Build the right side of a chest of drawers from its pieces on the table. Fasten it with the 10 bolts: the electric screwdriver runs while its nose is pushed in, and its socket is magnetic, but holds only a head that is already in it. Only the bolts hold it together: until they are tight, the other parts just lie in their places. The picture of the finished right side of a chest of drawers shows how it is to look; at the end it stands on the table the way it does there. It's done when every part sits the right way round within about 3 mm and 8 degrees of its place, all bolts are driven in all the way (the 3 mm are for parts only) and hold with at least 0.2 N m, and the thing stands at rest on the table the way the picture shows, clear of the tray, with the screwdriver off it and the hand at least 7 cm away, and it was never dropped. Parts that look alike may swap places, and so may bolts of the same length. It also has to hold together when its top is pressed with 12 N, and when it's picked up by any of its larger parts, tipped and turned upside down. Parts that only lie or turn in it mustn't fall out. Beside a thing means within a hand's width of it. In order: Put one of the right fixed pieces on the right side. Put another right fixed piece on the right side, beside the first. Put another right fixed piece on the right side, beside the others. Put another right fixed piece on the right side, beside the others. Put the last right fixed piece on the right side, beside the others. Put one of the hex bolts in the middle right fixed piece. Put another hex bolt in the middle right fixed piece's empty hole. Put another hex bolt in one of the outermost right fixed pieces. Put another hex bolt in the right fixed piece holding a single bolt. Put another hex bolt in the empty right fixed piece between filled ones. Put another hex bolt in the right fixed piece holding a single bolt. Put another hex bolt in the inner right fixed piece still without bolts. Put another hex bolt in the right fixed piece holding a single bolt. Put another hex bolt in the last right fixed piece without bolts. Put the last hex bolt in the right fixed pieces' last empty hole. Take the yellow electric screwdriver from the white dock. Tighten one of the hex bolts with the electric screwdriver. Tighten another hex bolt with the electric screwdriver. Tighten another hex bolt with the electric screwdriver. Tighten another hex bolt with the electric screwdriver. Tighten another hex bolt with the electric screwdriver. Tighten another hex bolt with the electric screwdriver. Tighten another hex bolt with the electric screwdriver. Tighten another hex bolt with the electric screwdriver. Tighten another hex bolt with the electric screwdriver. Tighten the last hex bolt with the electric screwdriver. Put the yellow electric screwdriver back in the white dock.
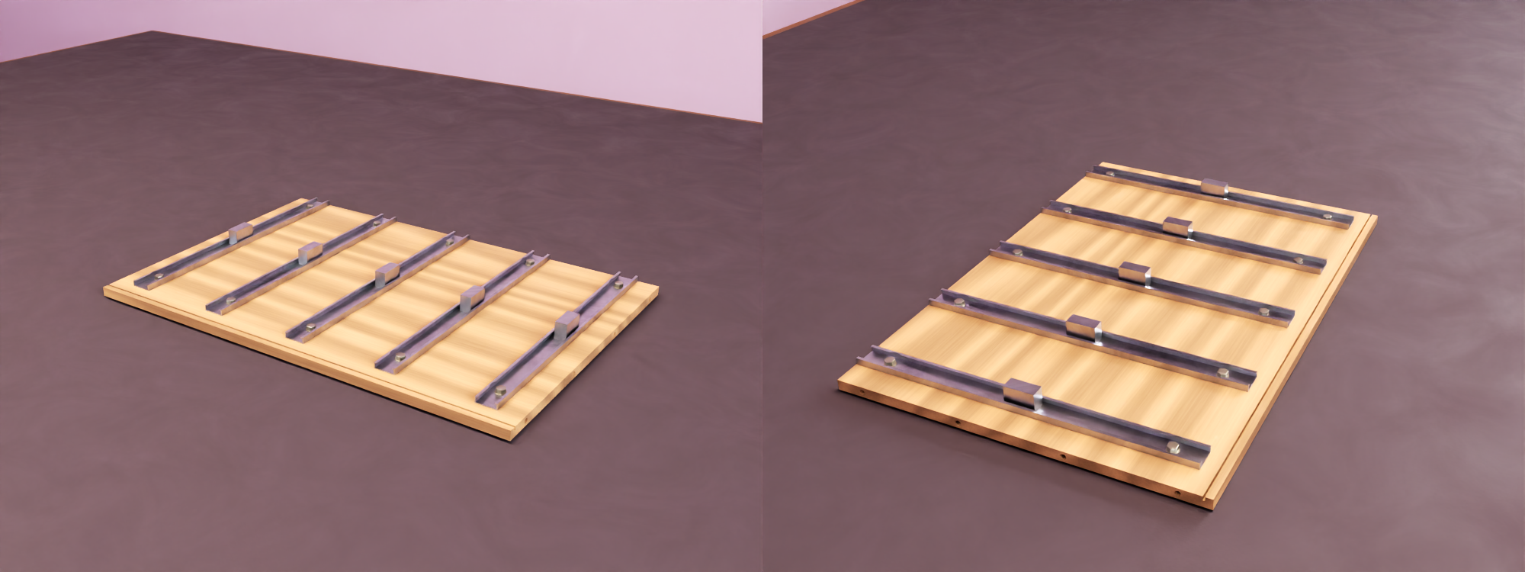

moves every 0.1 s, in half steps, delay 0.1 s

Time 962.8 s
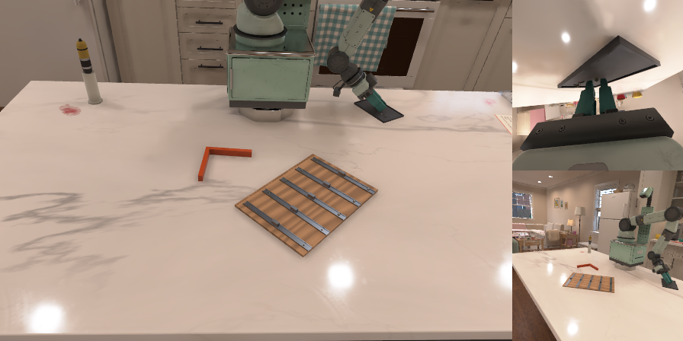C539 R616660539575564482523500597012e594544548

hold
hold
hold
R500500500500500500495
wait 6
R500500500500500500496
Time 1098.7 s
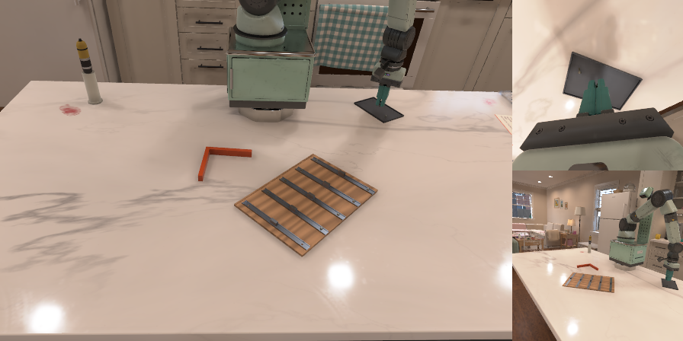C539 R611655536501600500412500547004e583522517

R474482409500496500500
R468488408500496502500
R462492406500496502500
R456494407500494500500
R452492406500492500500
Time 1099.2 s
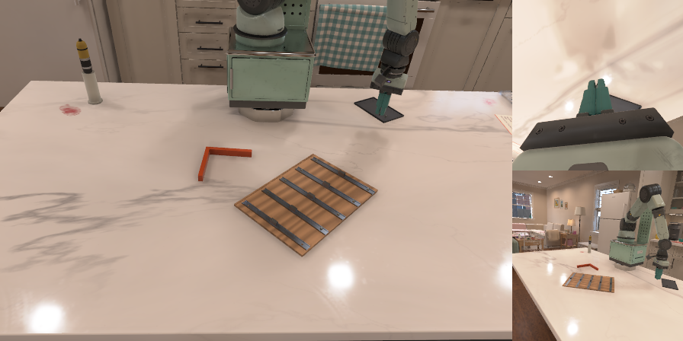C539 R603651511500600500410500544004e572518499

R454492409500492500500
R452494408500492500500
R449496410498492500500
R445498409498490500500
R441500412500488500500
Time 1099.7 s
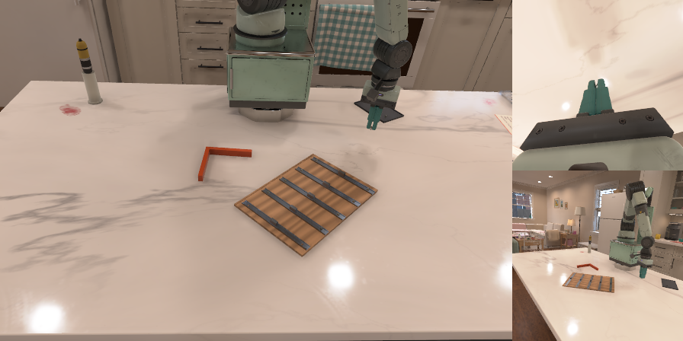C539 R590649486501600500407500537004e556516482

R436500415500488500500
R433500419500488500500
R430498422500486502500
R429496426500486502500
R426496425500484500500
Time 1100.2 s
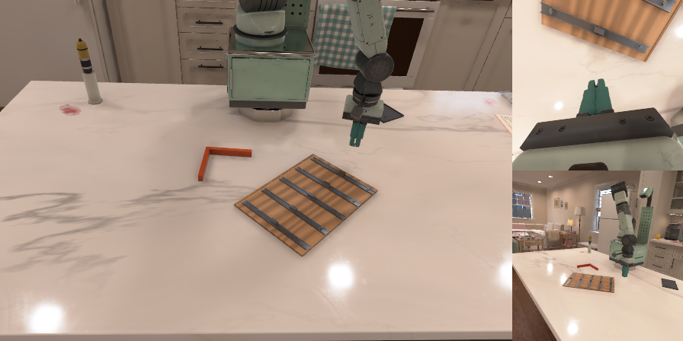C539 R572649464500600500403500526004e535517468

R422498423500484500500
R424500425500484500500
R419504428500482500500
R414504431498480500500
R415504436498480500500
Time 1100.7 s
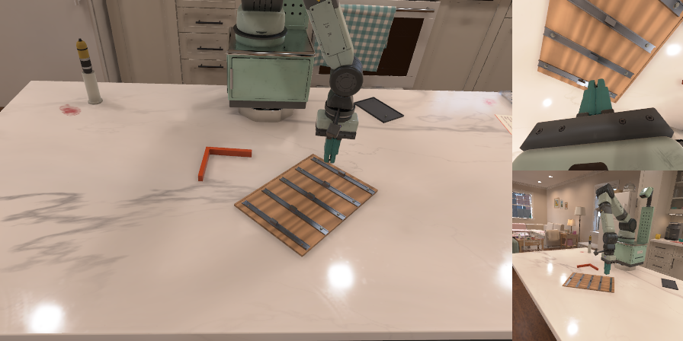C539 R550648443500600500401500510004e511520460

R414502439500478500500
R415504448500478500500
R414506454500478500500
R410508451500476500500
R412510451500476500500
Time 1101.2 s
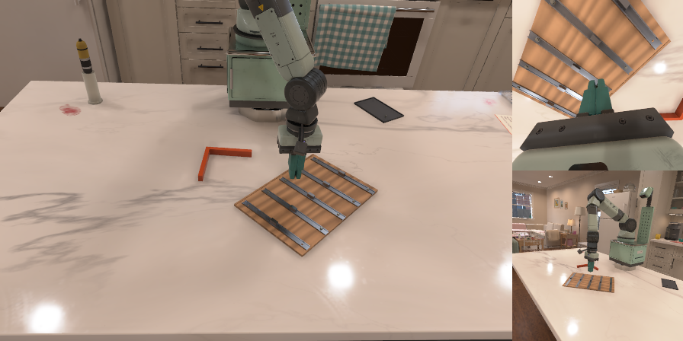C539 R526650428500600500401500490004e489525459

R411512455498476502500
R416514462498478500500
R434516472500482500500
R453518482500486500500
R475516491
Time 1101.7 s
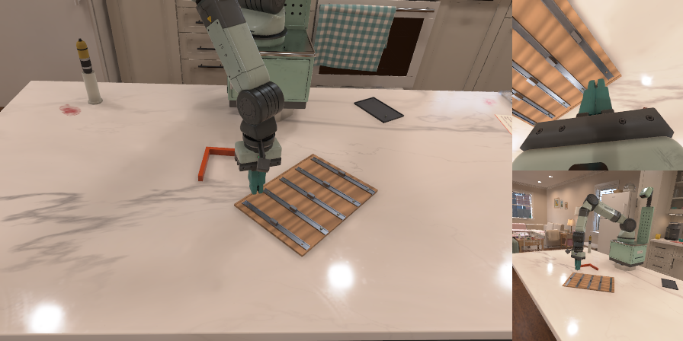C539 R504653417500600500405500470004e471533461

R491512496500498500500
R498508500
hold
hold
hold
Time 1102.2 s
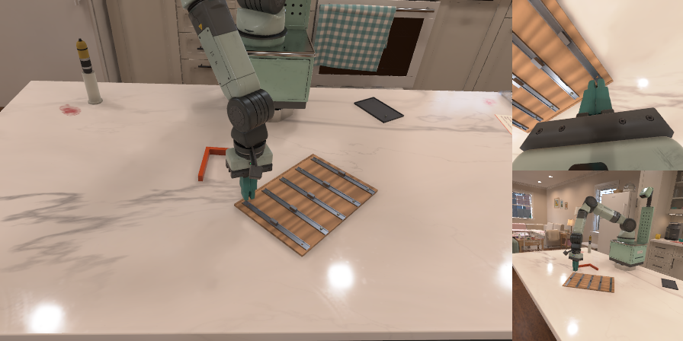C539 R501656416500600500406500466004e469536460

hold
hold
hold
hold
R500500500500498500500
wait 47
R502502500
R502504500
R500506498
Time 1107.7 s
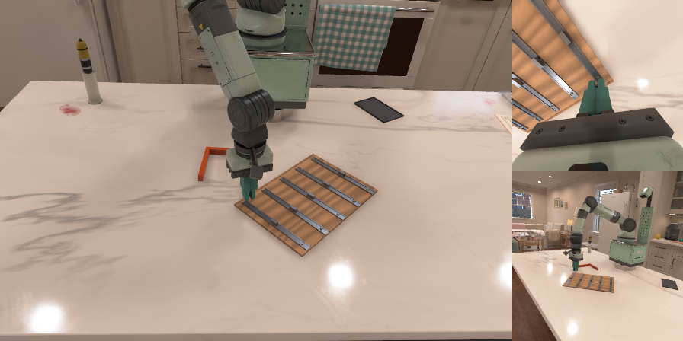C539 R501656416500600500406500465004e469536460

R501506496
R499508494
R499508494
R501508494
R501508496
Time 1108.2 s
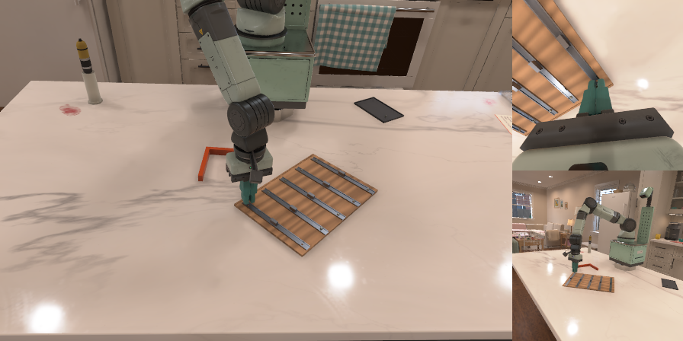C539 R501658415500600500406500466004e469538459

R500508498
R500506498
R500504498
R500504500
R502504500
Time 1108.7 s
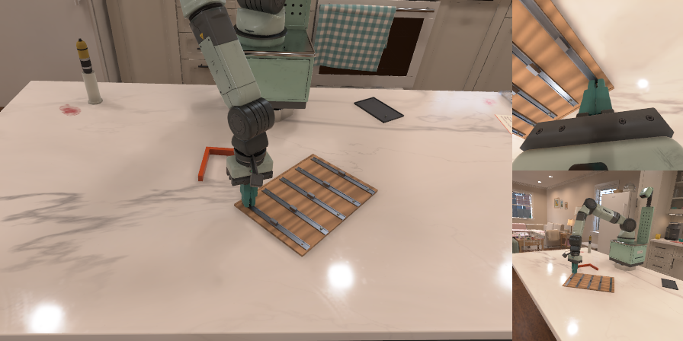C539 R501660414500600500406500465004e470540459

hold
R502502498
hold
R500502500
R500504500
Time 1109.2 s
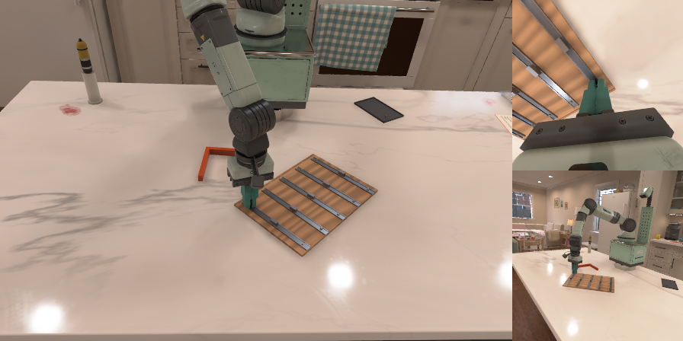C539 R502660414500600500406500465004e470540458

hold
R500500500
hold
hold
hold
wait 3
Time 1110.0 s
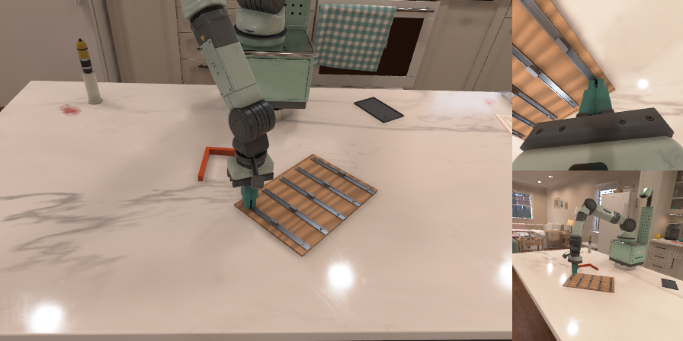C539 R502661414500600500406500465004e470541458

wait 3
R500500500500502500500
R500502500500510500500
R500502500500522500500
R500502500500550500500
R500502502500578500500
R502502502500598500500
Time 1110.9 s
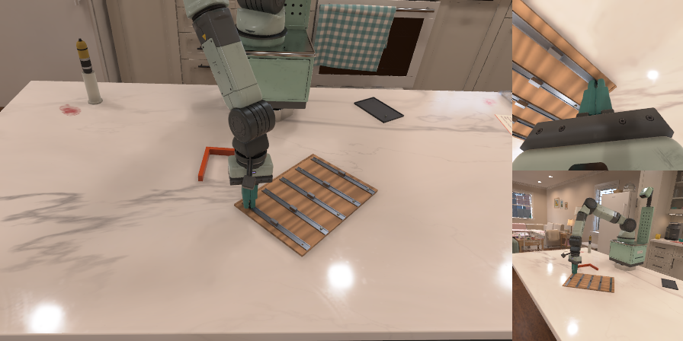C539 R502661414500600500400500493004e472540458

R500502502500604500500
R500502502502606500500
R500502502502606500500
R500502500502608502500
R500502502502608502500
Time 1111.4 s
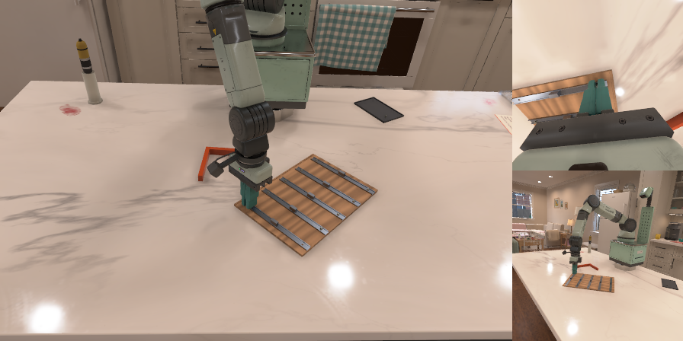C539 R502661414501600499438501579004e481535456

R498502502500610500500
R498504502500606500500
R498502502502608500500
R500502502502608500500
R500502502500608502500
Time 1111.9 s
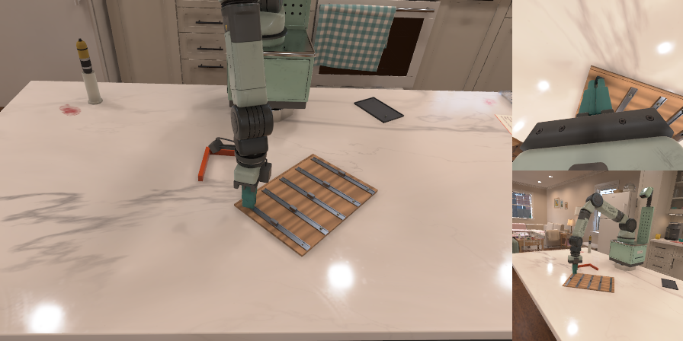C539 R502661414501600500535500594004e492532455

R500502502502608502500
R500502502502606500500
R500502502500608500500
R500502502500608500500
R500502502502608500500
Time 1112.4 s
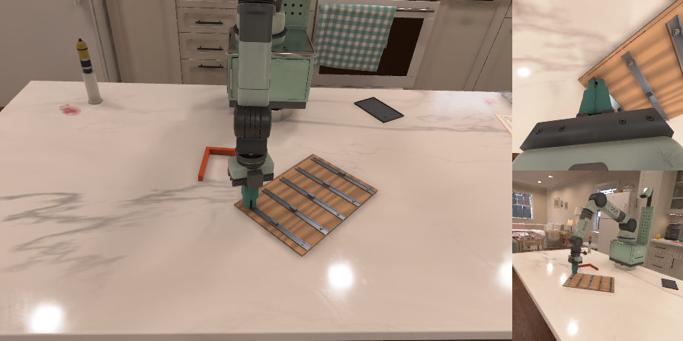C539 R502661414500600499598500519004e502531454

R500502502502608500500
R500502502500606500500
R500502502500608500500
R502502502502608500500
R500502500502606500500
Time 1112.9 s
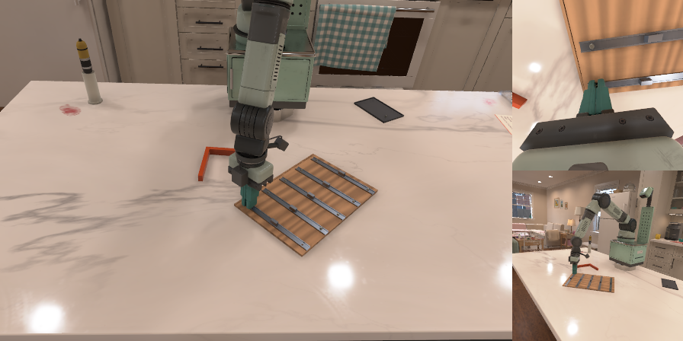C539 R502661414500600499568499426004e512531454

R500502500500608500500
R500502502500610500500
R500502502500606500500
R500504502502604500500
R500504502502608500500
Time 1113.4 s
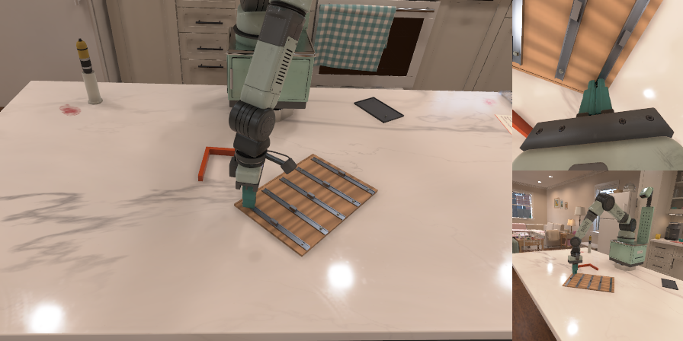C539 R502661414501600499474499404004e522534454

R498504500502608502500
R498502500502610502500
R498502500500608502500
R498502500500606502500
R500502500500608500500
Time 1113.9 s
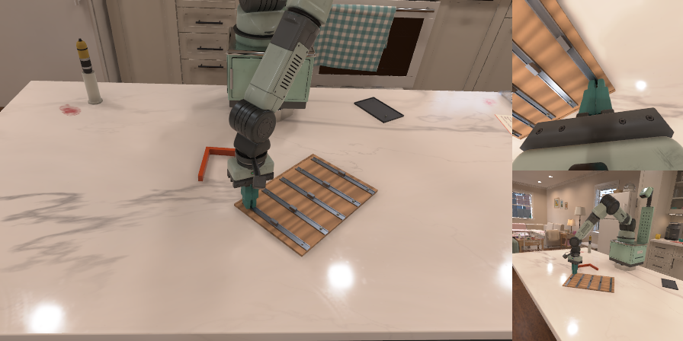C539 R502661414500600500404500472004e533539455

R500502500500596500500
R500502500500558502500
hold
R500502500500502500500
hold
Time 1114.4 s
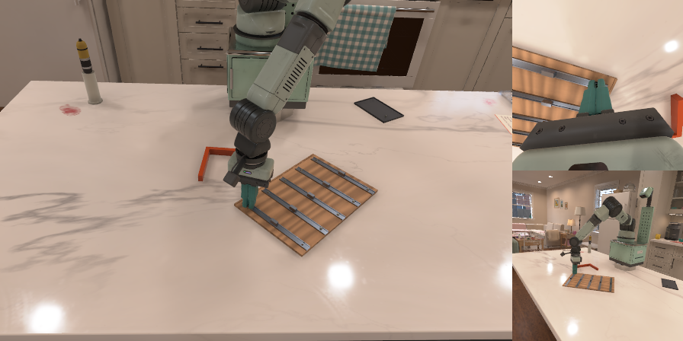C539 R502661414500600500404500528004e539542456

hold
hold
hold
hold
hold
hold
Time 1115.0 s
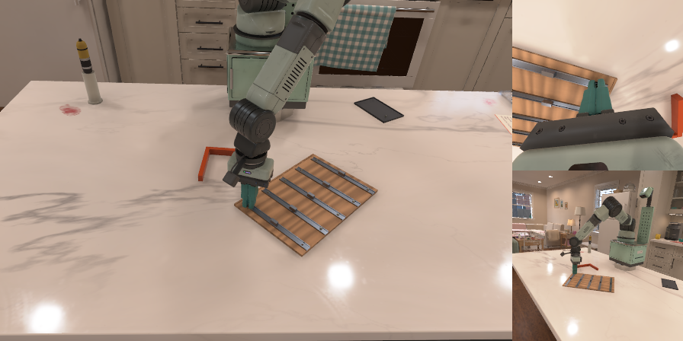C539 R502661414500600500404500528004e538542456

hold
hold
R500500502
R500498502
R500496502
R500494500
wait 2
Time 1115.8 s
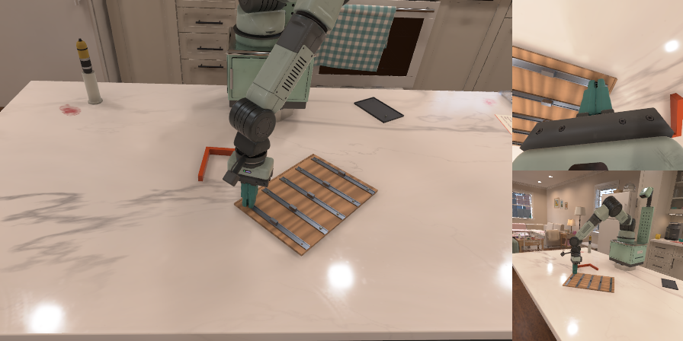C539 R502660415500600500404500528004e538542456

hold
hold
hold
hold
hold
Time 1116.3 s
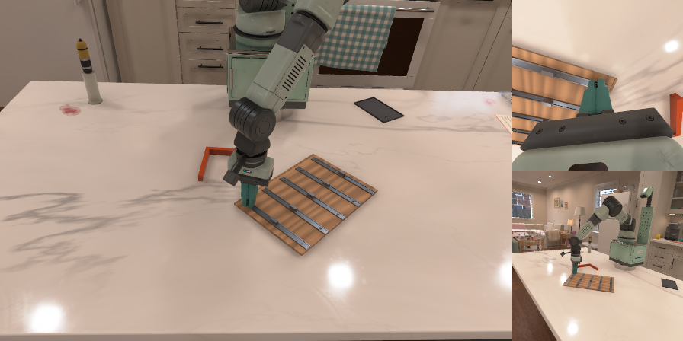C539 R502660415500600500404500528004e538542456

hold
hold
hold
hold
hold
hold
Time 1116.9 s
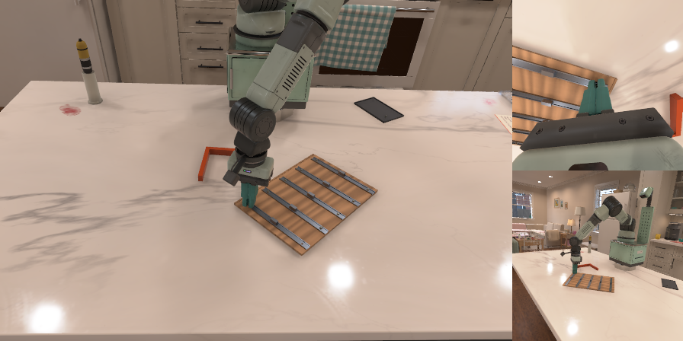C539 R502660414500600500404500528004e538542456

R500498500500500500506
R500500500
hold
R500502500
R500502498500500500515
R500500498500500500507
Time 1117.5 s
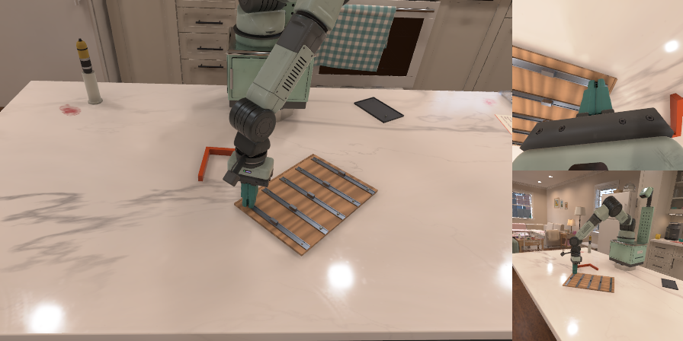C539 R502661414500600500404500528005e538542456

R500500500500500500497
R500500502500500500496
hold
hold
hold
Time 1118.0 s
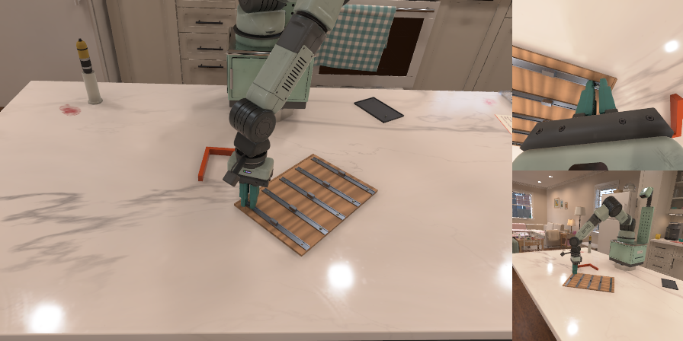C539 R502661414500600500404500528012e538542456

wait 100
Re482488496
Re464476495
Re456474495
R502498500e464478497
R500494500
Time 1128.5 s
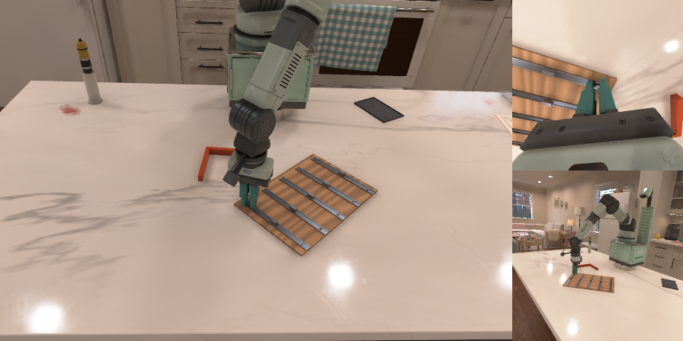C539 R502661414500600500404500528012e532538455

R504486501
R513478507
R527472516498498502500
R546466526497496504500
R562468535495496503500
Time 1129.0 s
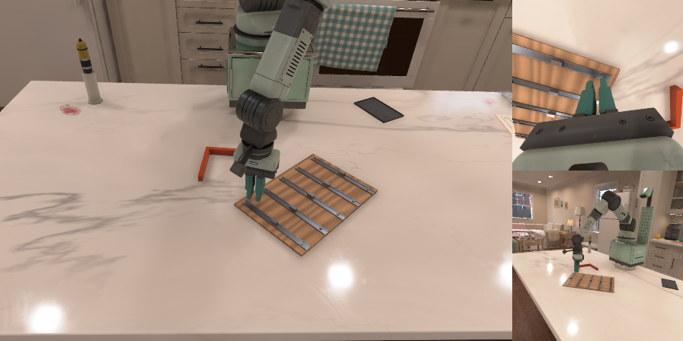C539 R506655417499600498404500527012e532532458

R576478546495494503500
R583486554495490505500
R584488558495486505500
R584490558495484505500
R587494561495480505500
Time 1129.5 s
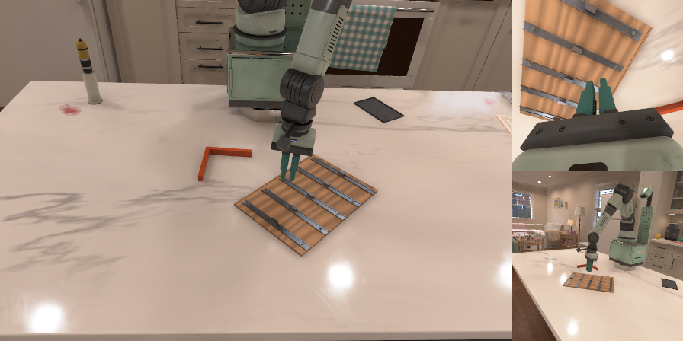C539 R527650430496600493402497518012e546522470

R583496562496476507500
R583494564496474507500
R578492565496472507500
R573494564496468507500
R572496566498464510500
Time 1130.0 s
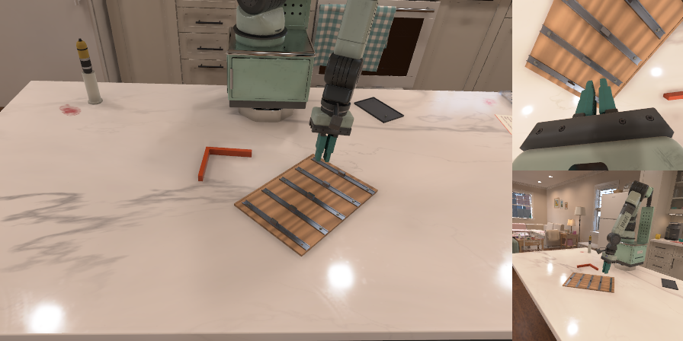C539 R550648447491599487401491494012e561516486

R570496568498462510500
R569496571498460510500
R567496571500456512500
R565498571500452512500
R563502570501450513500
